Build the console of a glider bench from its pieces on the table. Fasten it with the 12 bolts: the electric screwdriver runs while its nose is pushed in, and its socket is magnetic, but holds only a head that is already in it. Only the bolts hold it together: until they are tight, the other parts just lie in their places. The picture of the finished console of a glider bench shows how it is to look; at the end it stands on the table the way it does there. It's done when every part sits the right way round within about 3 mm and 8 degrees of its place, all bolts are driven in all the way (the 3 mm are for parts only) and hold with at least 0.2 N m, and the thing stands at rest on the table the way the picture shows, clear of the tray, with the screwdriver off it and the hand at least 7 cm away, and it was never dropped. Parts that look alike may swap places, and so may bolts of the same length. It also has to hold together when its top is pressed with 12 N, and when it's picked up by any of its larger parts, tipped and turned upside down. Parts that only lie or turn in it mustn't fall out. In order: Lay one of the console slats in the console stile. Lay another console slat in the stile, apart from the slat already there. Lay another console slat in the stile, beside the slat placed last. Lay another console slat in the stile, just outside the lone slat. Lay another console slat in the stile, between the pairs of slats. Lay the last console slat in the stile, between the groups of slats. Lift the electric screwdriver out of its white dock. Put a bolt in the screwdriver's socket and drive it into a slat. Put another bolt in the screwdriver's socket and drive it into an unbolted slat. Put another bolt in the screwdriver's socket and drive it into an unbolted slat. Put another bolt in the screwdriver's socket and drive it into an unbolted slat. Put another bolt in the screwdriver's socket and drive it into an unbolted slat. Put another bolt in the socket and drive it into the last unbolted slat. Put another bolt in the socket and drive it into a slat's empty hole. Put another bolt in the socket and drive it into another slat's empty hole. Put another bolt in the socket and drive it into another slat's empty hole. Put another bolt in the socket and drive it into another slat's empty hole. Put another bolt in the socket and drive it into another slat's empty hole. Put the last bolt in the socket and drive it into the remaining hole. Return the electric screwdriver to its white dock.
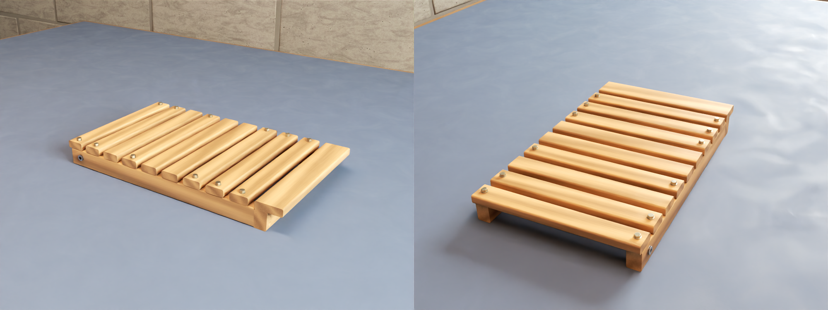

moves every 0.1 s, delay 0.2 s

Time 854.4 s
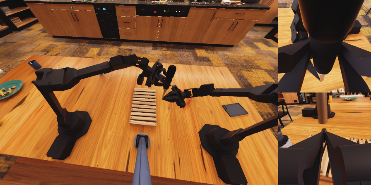C554 R535620333401510486487502599002 L538585330584544468461507408029

R499491502502500502500
R500492501501500502500 L499485501
L497479499501499496500
L496475497501499495500
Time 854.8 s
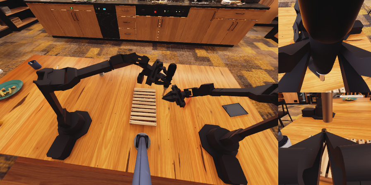C554 R535619333401510486487502599002 L538584332584545469462507408029

hold
hold
hold
hold
L496474497
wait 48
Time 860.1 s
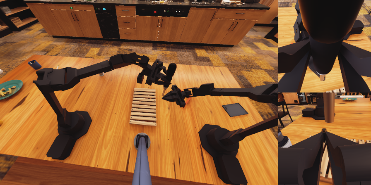C554 R535619333401510486486502599002 L538584332584545470463507407029

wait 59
R499492502
R499488504502501502500
R499484506503501502500
R499482507
R500481507
R500482506
R499482505504500503500 L496477497
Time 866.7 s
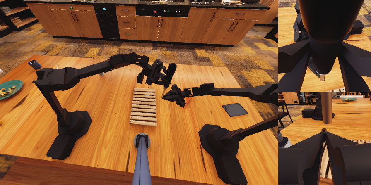C554 R535618334401510487487503599002 L538584332584545470463507407029

R498479504504500504500 L496481497501500496500
R498475504504500505500 L495485497501501497500
R498471503504500507500 L495489497501501499500
R498467503505500508500 L495492496
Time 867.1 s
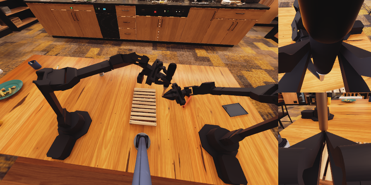C554 R535616335401509487487502599002 L538584332584545470463507407029

R497467503 L496493496
R497467503505501508500
hold
R498473502504501506500 L497492496
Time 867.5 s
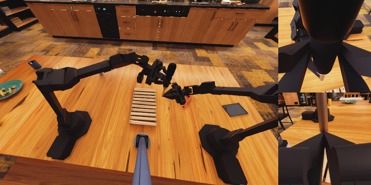C554 R535615335401508486486502599000 L538584332584545470463507408029

R500482501503501504500 L497488496500500498500
R501488500502500502500 L498485496
R501489500 L498485496500500497500
R501489501
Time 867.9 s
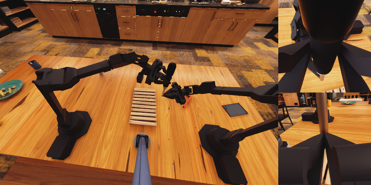C554 R535614335401507486486502599000 L538584332584545470463507408029

hold
hold
hold
hold
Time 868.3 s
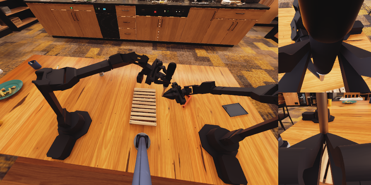C554 R535614335401508486486502599002 L538583332584545470463507407029

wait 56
R501488502502501503514
R501488502502501503512
hold
hold
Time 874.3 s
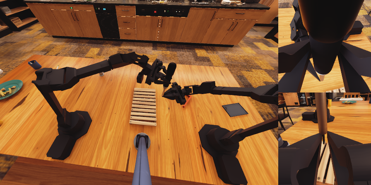C554 R535614335401508486486502599011 L538583332584545469463507408029

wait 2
R503489501 L498483500
R510490502502500502500 L499475501
R520491503 L498468498501500496500
R532492505502500501500 L496467488501502494500
R542494507501500498500 L493475477501504493500
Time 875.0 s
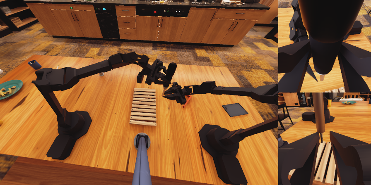C554 R536614335401507486486502599014 L538583331584545469462506408029

R550498513498502492500 L492489464501506493500
R556504518495504484500 L490500454500508493500
R560509521492507477500 L488507449500508494500
R563511522490510473500 L486514450499507494500
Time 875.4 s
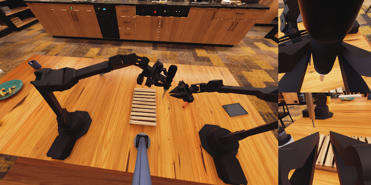C554 R549615339402512487487506599014 L537585326583545466459507409029

R565511521491514472500 L484518455499505495500
R567512520491516471500 L483522462499504496500
R568511518491518472500 L486526473499502498500
R569511517491520472500 L490527485499500498500
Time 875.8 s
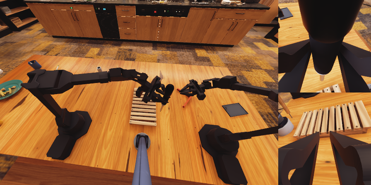C554 R569621345408538494503523597014 L534598311579544458451507413029

R571510515491522473500 L495519497
R572508513492523474500 L498511504498498497500
R573507511491524475500 L500506507
R574506508491525476500 L500504507
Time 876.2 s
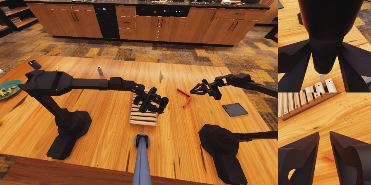C554 R590627349423564505533532589014 L531610306578545457448508415029

R575506505491526477500 L501501506
R575506502491526477503 L501497503
R576507499490527478500 L501495502
R575509496490527479500
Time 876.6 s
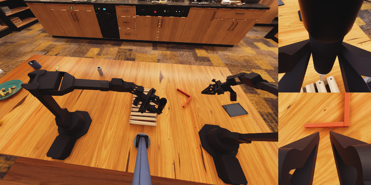C554 R613631350445582513564532570014 L531614308578545457449506414029

R576510493490527480500 L501492502500499498500
R575511490490526481500 L501490502
R574512487489526482500 L501485501500499496500
R572513485489526483500 L501481500
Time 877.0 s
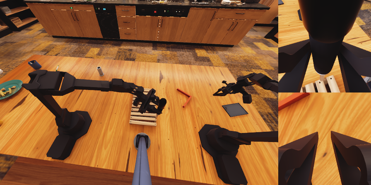C554 R636636347468594513587524543017 L531615308578545457449506414029

R570515482490525483500 L501480500500500495500
R564519481491522484500
R548529481493517488500
R531537483495511492500
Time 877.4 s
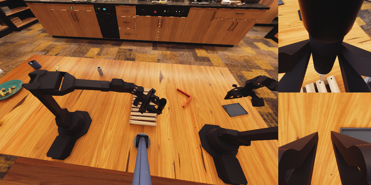C554 R658641341488599506599511513017 L531615308579544457449506414029

R515538486
R506533490
R503524494
R502517496
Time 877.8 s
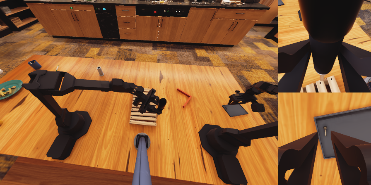C554 R668652336497600501600503500017 L531615308579544457449507414029

R502511498
R502507498
R502504499
R501503499
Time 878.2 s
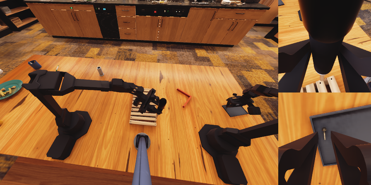C554 R668658335497600501600503499017 L531615308579544457449507414029

hold
R501500500
R502497502501500499500
R503495503501500498500
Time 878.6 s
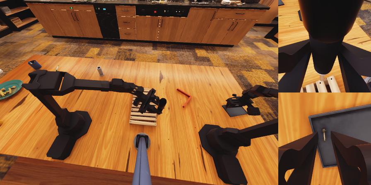C554 R668659334497600501600503499017 L531615308579544457449507414029

hold
hold
hold
hold
hold
hold
hold
hold
hold
hold
hold
hold
hold
hold
hold
hold
hold
hold
hold
hold
hold
hold
hold
hold
hold
hold
hold
hold
hold
hold
hold
R502495503
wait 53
R502495503502500499491
R501498502501499499500 L500488501500499497500
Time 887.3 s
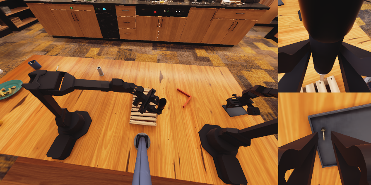C554 R668659334498600501600502499017 L531615308579544457449507414029

R501502500501497500500 L500496502499499498500
R501504499501496500500 L499500503
R501506498500496500500 L500502504
R501506499500497500500 L501501505
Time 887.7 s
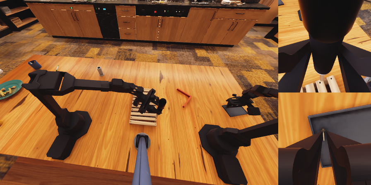C554 R668659334498600501600502501005 L530615307579544457449507414029

R501505499500497499500 L501499505
R501503499501497499500
R501502499501497499500 L502495502
R501502500 L502495502
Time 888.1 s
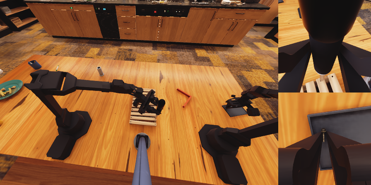C554 R668661334497600501600503505005 L530618308579544457449506414029

L502496501
R501501501500499500500 L502497501
hold
L501496500
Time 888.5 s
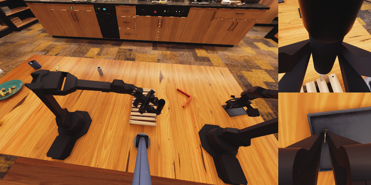C554 R668662334498600501600502507005 L530619309579543457450506414029

R501500501500499500494
R501499502 L502487500500500497500
R502497503501499499500 L502482501500500496500
R503496503 L502480501
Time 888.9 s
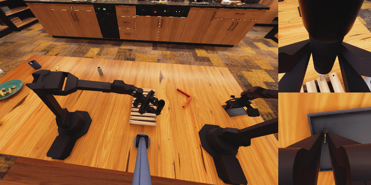C554 R668662334498600501600502508002 L530620309579544457449506414029

hold
hold
hold
R503489504502500498500
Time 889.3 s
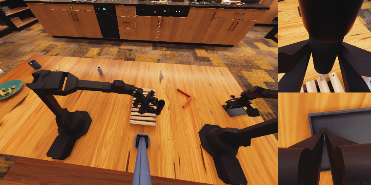C554 R668662334498600501600502508002 L530620309579544457449506414029

R504480506
R504471506503500498500
R504464507
R503464506
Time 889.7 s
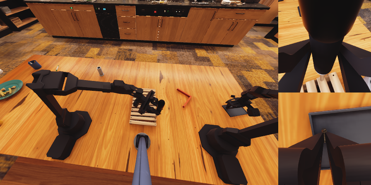C554 R668660333497600500600503508002 L530620309579544457449506414029

R503468504
R502477503502499499500
R502486503
R502492503
